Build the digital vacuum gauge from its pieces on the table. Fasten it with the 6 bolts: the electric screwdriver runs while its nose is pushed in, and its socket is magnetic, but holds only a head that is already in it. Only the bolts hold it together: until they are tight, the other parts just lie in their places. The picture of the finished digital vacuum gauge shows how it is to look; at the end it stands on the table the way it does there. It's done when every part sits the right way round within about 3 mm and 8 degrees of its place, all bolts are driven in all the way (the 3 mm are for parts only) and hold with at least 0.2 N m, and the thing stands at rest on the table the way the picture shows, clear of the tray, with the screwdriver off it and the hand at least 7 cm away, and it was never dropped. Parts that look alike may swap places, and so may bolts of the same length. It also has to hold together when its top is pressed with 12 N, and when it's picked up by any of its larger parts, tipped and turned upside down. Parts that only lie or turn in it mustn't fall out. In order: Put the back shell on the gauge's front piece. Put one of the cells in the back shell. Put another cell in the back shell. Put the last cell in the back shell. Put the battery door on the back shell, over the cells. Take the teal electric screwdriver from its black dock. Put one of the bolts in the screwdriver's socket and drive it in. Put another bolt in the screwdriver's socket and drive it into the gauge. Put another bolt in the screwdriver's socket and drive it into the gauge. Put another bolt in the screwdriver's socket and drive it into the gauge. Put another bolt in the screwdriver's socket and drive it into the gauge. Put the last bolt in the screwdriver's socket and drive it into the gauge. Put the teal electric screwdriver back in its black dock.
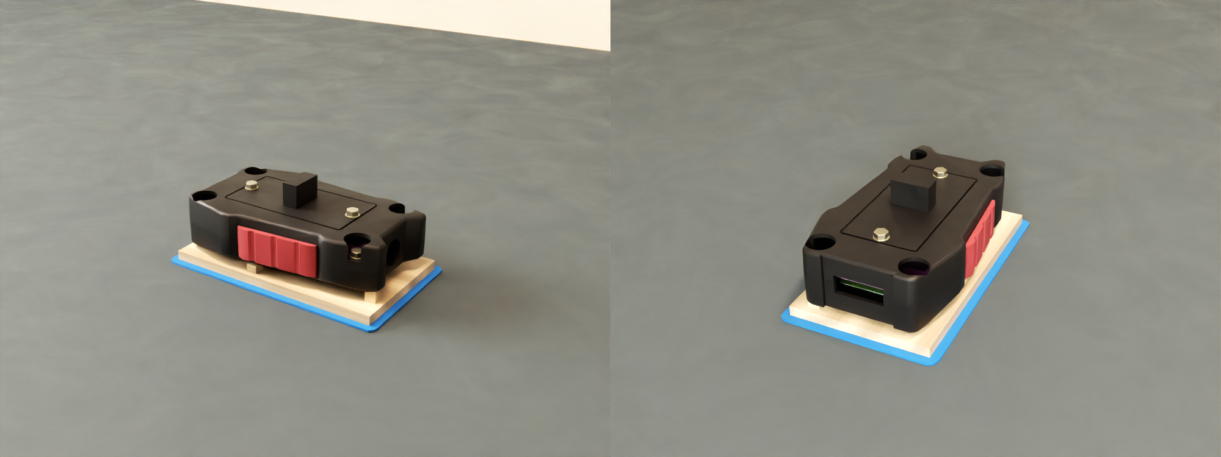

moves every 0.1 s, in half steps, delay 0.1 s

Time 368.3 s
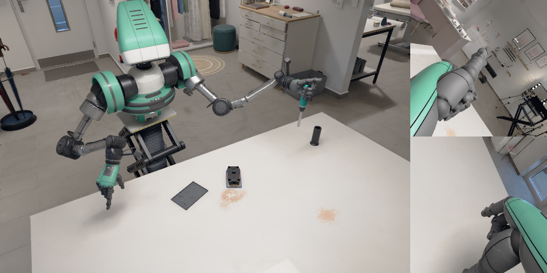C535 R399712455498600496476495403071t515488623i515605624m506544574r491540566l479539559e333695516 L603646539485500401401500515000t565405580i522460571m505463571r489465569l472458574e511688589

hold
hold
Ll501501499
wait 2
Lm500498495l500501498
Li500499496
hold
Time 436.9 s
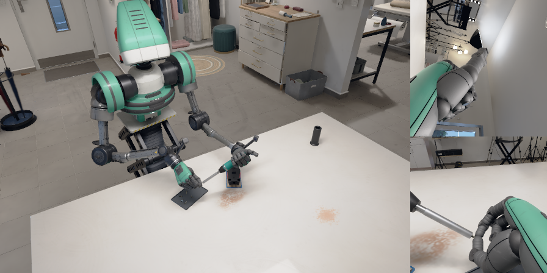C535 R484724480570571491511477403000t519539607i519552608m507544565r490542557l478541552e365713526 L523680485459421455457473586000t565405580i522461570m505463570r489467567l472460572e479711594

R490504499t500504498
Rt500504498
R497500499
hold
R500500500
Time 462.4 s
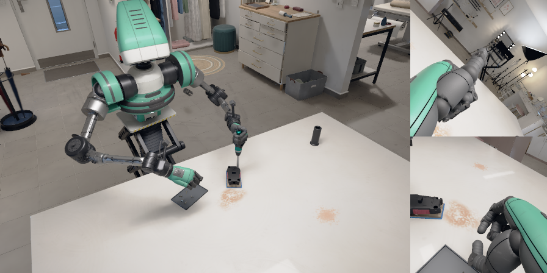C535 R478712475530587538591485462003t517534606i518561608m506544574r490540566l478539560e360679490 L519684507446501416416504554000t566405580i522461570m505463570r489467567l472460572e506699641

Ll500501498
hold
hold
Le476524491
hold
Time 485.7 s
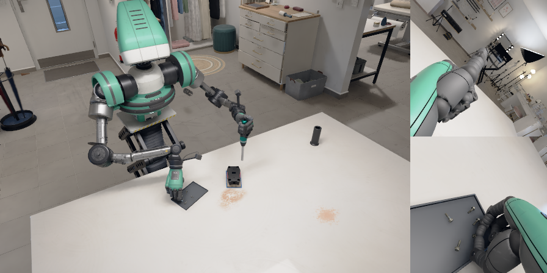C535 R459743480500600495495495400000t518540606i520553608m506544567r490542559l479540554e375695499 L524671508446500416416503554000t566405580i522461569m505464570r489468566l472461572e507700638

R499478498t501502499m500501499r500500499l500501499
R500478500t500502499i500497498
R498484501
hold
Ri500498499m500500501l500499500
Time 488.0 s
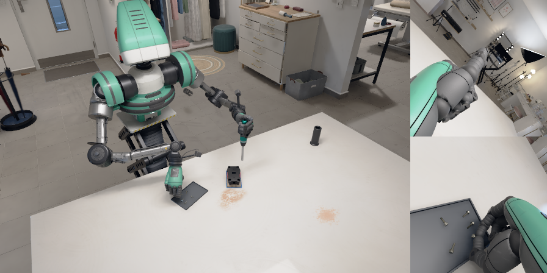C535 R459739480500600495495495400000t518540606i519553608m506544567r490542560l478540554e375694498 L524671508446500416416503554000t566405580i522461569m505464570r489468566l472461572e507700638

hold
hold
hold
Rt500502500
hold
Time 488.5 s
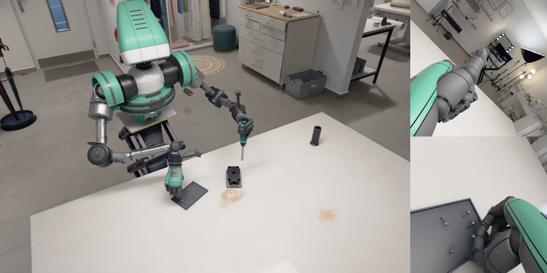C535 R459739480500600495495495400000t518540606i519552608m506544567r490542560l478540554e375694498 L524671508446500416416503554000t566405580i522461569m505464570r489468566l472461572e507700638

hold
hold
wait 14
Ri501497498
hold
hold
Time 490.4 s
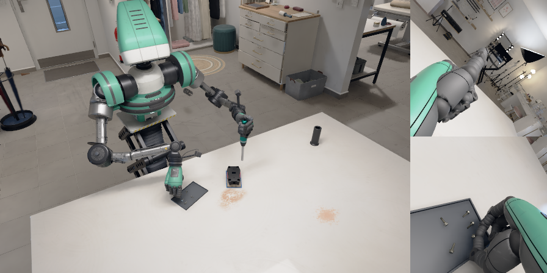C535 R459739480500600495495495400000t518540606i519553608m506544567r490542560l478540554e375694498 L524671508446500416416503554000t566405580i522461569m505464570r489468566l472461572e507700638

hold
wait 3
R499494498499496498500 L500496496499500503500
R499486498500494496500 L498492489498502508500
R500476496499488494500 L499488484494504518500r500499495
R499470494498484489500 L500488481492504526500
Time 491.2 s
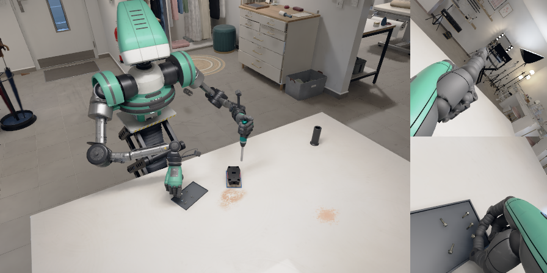C535 R459737480502600495498495400000t518540606i520553608m506544567r490542560l478540554e373693498 L524670507445497416416500555000t566405580i522461569m505464570r489468566l472461572e507701636

R498470492496484486500 L503488477490504530500
R496476493496486482500 L503488475491506531500
R495484491495488477500 L502494473491506531500
R495494491496490474500e447486497 L499498472491506531500
R494500494496492474500 L501502471491504531500
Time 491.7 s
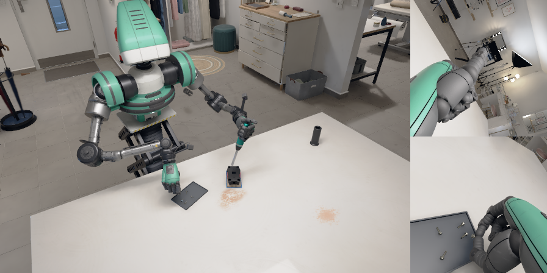C535 R459731477518598493510491401000t518540606i520553608m506544567r490542560l478540554e361690496 L525667501446474420421483559000t566405580i522461569m505464570r489468566l472461572e504705627

R492500495496494474500 L503506470491504531500
R495500496496496474500 L503514470491506531500
R495500496498496473500t500501499 L503520470488506531500
R495500496498496473500 L502528468489504532500
R494498494496496474500 L497534464491504531500
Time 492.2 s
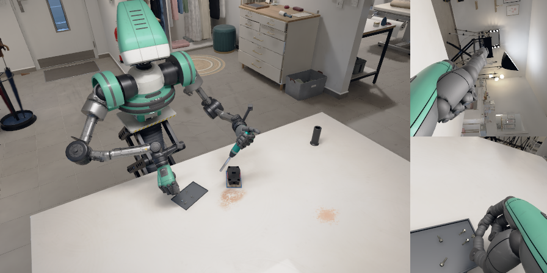C535 R459731476540591491512485402000t518540606i520552608m506544567r490542560l478540554e350688498 L526670493452451427431469566000t566405580i522461569m505464570r489468566l472461572e496710616

R494498494496496474500 L494536464491504531500m500498495
R494498494498496473500 L495536465491506531500e452512452
R495498496498496473500 L495534468491506531500e464506461
R495496496496496474500 L495528473492504526500
R495498496498498478500 L494524478495502519500e477502474
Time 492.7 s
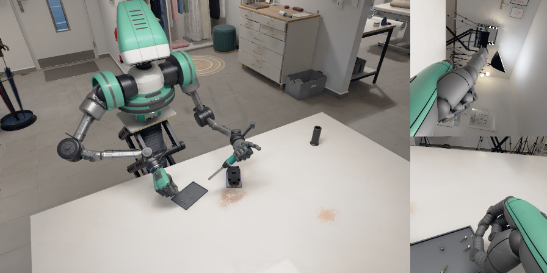C535 R459730475560580491511480403000t518540606i520552608m506544567r490542560l478540554e341686501 L526679484465433434445458572000t566405580i522461569m505464569r489468566l472461572e484713604

R498496497498498482500 L493514485497502514500
R498496497499498487500 L496506493499500510500
R497498499498500489500 L499502498500500504500
R497498502499500494500
hold
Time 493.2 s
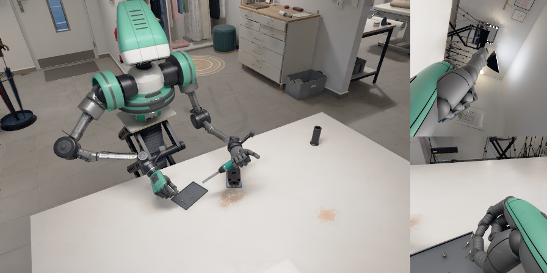C535 R458730474570571491510477403000t518540606i520552608m506544567r490542560l478540554e338686503 L525682482470429436449455574000t566405580i522461569m505464569r489468566l472461572e481714601

hold
R500500500
hold
hold
L500498500499500503500
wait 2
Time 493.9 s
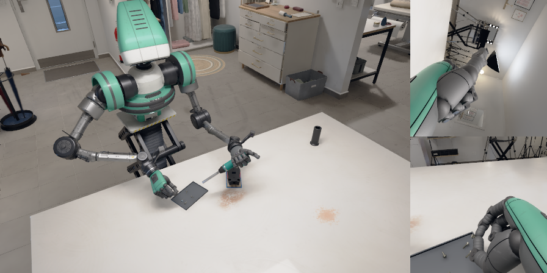C535 R458730474570571491510477403000t518540606i520552608m506544567r490542560l478540554e338686503 L525682482471429436450455574000t566405580i522461569m505464569r489468566l472461572e481714601

hold
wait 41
Ri500498499
hold
R503498501 L498496501500500500500
R517496504
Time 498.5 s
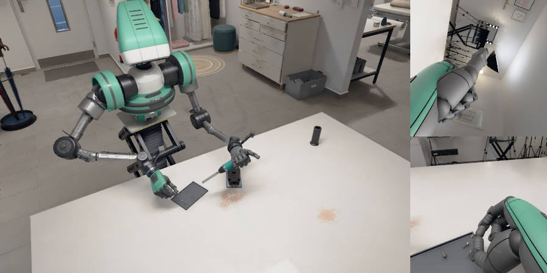C535 R458730474570571491510477403000t518540606i519552608m506544567r490542560l478540554e338686503 L525682482471429436450455574000t566405580i522461569m505464569r489468566l472461572e481714601

R533494508501500502500 L498496501497502499500
R550494512501502502500e547526492 L498496501496504500500
R562494513500502504500 L498496501496504500500
R565492514500502504500 L499498503497502499500i500499496
R561490512 L499498503497502499500
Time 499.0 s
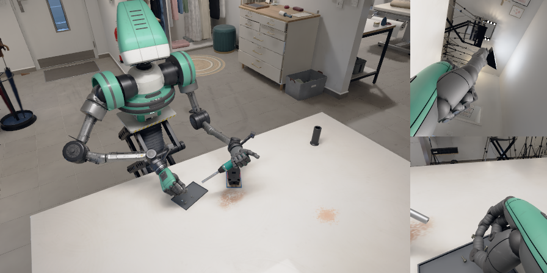C535 R471728477568572490510478403000t518540606i519552608m506544567r490542560l478540554e351693502 L525681482469427439451458576000t566405580i522461569m505464569r489468566l472461572e480714600

R552488512499502503500 L498498504497502499500e504498500
R545484512
R534484510 Li500499496
R525486506 Le506500501
R511490503
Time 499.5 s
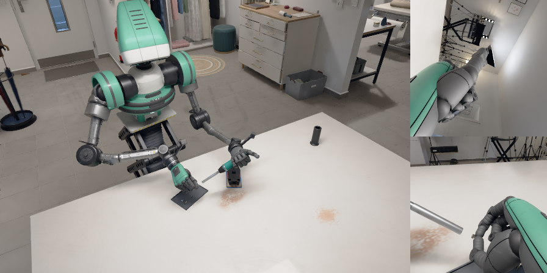C535 R482725479567573490509478403000t518540606i519552608m506544567r490542560l478540554e362697502 L524681483468426441452459577000t566405580i522462569m505464569r489468566l472461572e480713600

R503496501 Lm500498495
R498496501
hold
hold
Ll500500498
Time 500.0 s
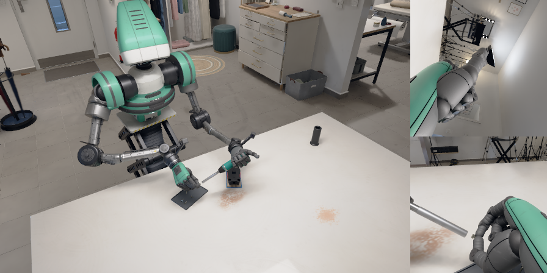C535 R482725479567573490509478403000t518540606i519552608m506544567r490542560l478540554e362697502 L524681483468426441452459577000t566405580i522462569m505464569r489468566l472461571e481713600

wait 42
R501500502497502499500
R500500504493504497500
R501498506492506498500
R504496507489506497500e512506504
R507496503
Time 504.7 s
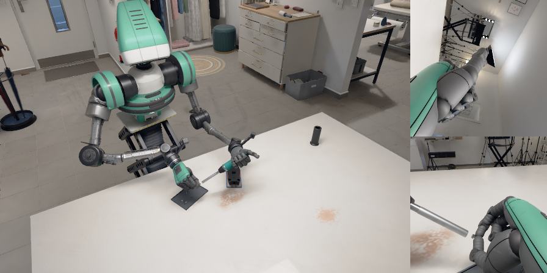C535 R483724480568571483505473404000t518540606i519552608m506544567r490542560l478540554e364698503 L524681483468426441452459577000t566405580i522462569m505464569r489468566l472461571e481713600

R506496501
R504496502
R504496502
hold
R500498500
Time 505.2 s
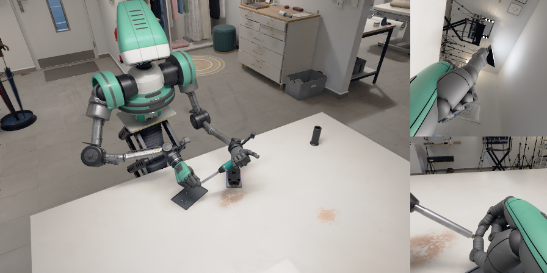C535 R484724480568571482505471404000t518540606i519552608m506544567r490542560l478540554e365698503 L524681483468426441452459577000t566405580i522462569m505464569r489468566l472461571e481713600

hold
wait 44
Rt500503499i500497498
R499498503t501503499m500501499r499500499
Rm500501498r499500498l500501499
R502496503t501503499i501496498r500501498
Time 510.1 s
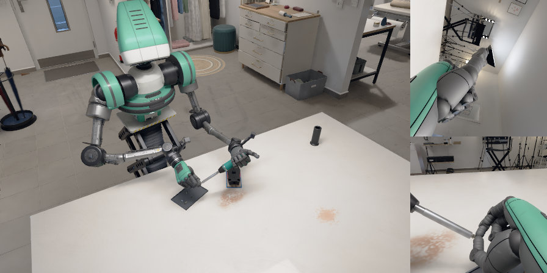C535 R484724480568571482505471404000t518540606i519552608m507544566r490542559l478540554e365698503 L524681483468426441452459577000t566405580i522462569m505464569r489468566l472461571e481713600

Rm500500498r500501498l500501499
R501498502
R500500500t500504498l501500499
hold
hold
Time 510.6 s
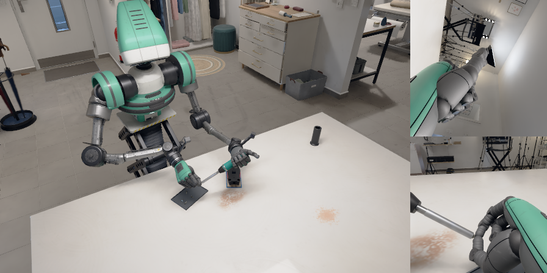C535 R484723480568571482505471404000t518540607i519552608m507544565r490543558l479541552e365699503 L524681483468426441452459577000t566405580i522462569m505464569r489468566l472461571e481713600

hold
R499498503
hold
R499498503
Li500499495l500500498
hold
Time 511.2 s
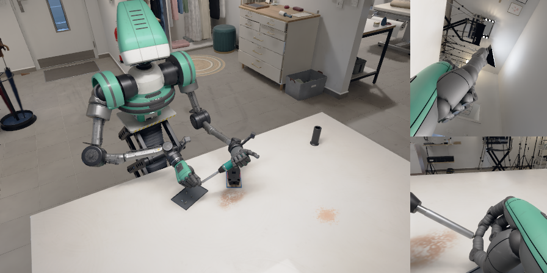C535 R484723481568571482505471404000t518540607i519552608m507544565r490542558l479541552e365699503 L524681483468426441452459577000t566405580i522462569m505464569r489468566l472461571e481713600

R500498500 L500496500498500501500
R502498499 Lm500498495
R499498498 Ll500500498
L498498501
hold
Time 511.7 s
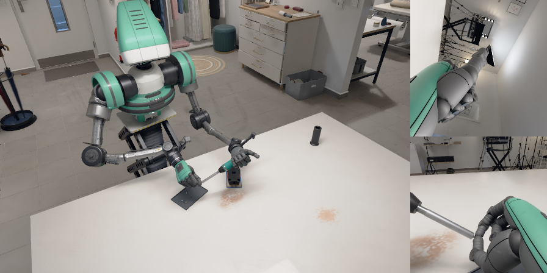C535 R484723480568571482505471404000t518540607i519552608m507544565r490542558l479541552e365699503 L524681483468426441452459578000t566405580i522462568m505464569r489468565l472462571e480713600

R499498503
hold
R499500503
R497502499
R493504500
R490504499500502500500
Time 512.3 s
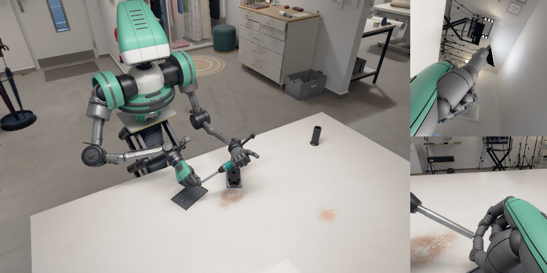C535 R484723480568571482505471404000t518540607i519552608m507544564r490542558l479541552e365699503 L524681483468426441452459578000t566405580i522462568m505464569r489468565l472462571e480713600

R490504499
R489506497
R487506498
Rt500504498
R498502501
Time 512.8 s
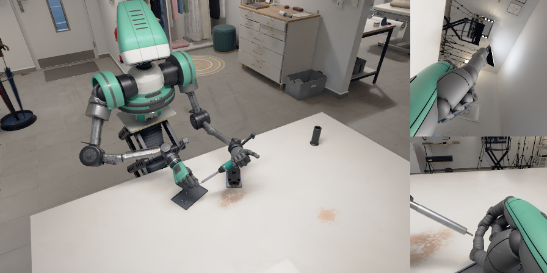C535 R481725480568571482504471404000t518541606i520551607m507544564r490542558l479541552e363699504 L524681483468426441452459578000t566405580i522462568m505464569r489468565l472462571e480713600

hold
R500500500i500497498
hold
hold
hold
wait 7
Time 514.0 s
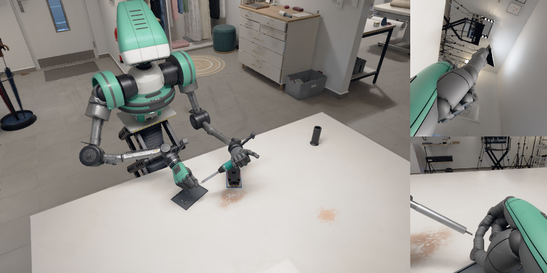C535 R481725480568571482504471404000t518541606i519551607m507544564r490542558l479541552e363699504 L524681483468426441452460578000t566405580i522462568m505464569r489468565l472462571e480713600

hold
hold
hold
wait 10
L498496501502500499500
Rt500501498i500500499m500500502r500499501l500499501 L498484504504498491500e525498518
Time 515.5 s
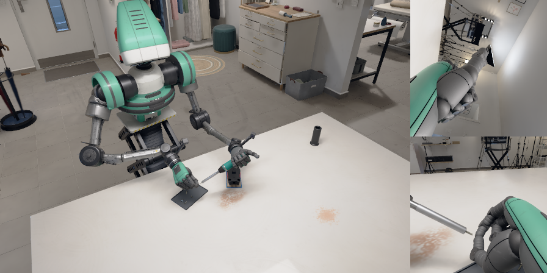C535 R481725480568571482504471404000t518541606i519551607m507544564r490542558l479541552e363699504 L524681483468426441452460578000t566405580i522462568m505464569r489468565l472462571e480713600

Rt500496500i499506500m500498504r500498503l501498503 L495472508507496481500e543494532
Rt500493500i499509500m500500505r500498507l500499504 L491456512512492469500
Rt500493501i499508501m500500504l500499503 L485448514516490462500
R497492499500496500500r500500504l500500502 L480444513518490456500e597462558
R496484498500494500500m500500502r500500502l500500502 L474448511518492456500e619436561
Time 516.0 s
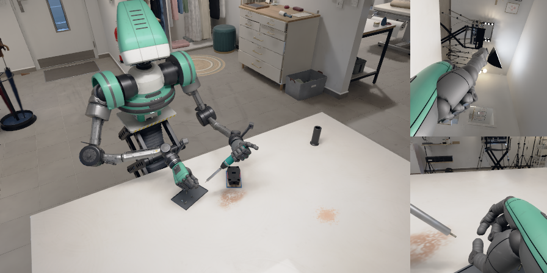C535 R481725480568571482504471404002t518535606i518560607m507544570r490540564l479539556e362698504 L522673485456441432438465571000t566405580i522462568m505464569r489468565l472462571e496709611

R497478495500490500500m500500502l500500502 L473458505514492461500e627410554
R498478497500488500500m500500502r500500501l500500502 L473472502511494465500e631376542
R497474495500488500500m500500502 L479482504512494467500
R494470494500486500500m500500502 L483494506515490463500
R491466494500484500500 L480502505516488457500
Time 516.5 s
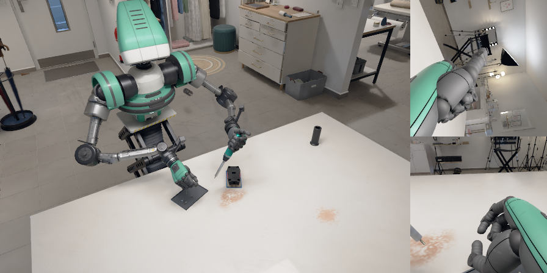C535 R481719479569571488513471405003t518533607i518560608m507543573r490540566l478539559e358694500 L514666485445466424425481563000t566405580i522462568m505464569r489468565l472462571e526679621

R492470495500484500500 L472512501519488455500
R493474497500488500500 L470518497519490455500
R497482499500492500500 L476524496516492465500
R499490498500494500500 L483526496512496474500
R500494500 L489530497508498486500
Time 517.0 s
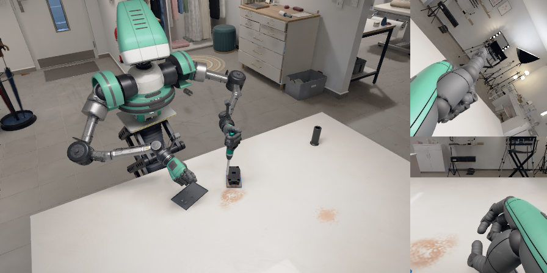C535 R479713478570571495523471407003t518533607i518560608m507543574r490540566l478539559e355689497 L509671485446497416416501554000t566405580i522462568m505464569r489468565l472462571e531664619

L493526500503500493500
L496518500
L500504500
hold
hold
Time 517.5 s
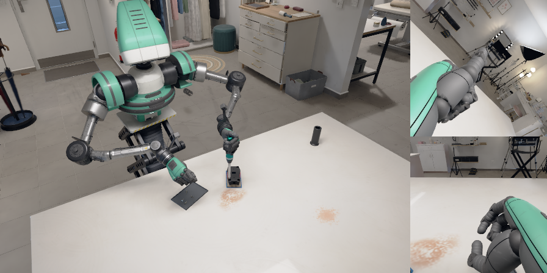C535 R479713478570571496524471407003t518533607i518560608m507543574r490540566l478539559e354689497 L507676485446501416416504554000t566405580i522462568m505464569r489468565l472462571e531666618

hold
hold
hold
hold
hold
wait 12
